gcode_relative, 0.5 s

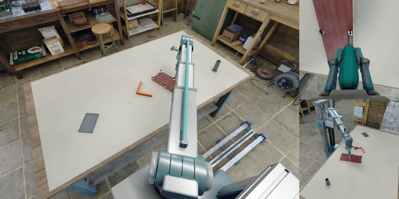R 640 -533 160, 6 4 -100, 26 -97 -3, 28. Base. Camera 18 130 902, 51 -33 -79, -54 -84 0

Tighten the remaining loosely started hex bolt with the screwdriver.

G91 G1 X1.2 Y-0.3 Z-12.4 A-0.2 B0.1 C0.0 S0.0
